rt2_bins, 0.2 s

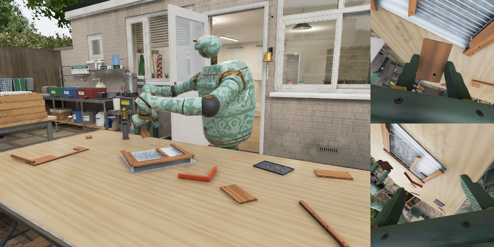R 451 -171 945, 1 75 -66, -50 -57 -65, 86. L 552 158 902, -1 -65 -76, 95 23 -21, 40. Base. Camera 701 1446 1182, -27 -94 -19, -96 28 -2

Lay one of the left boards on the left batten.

0 125 107 124 91 128 129 56 146 160 116 174 123 118 173 128 128 128
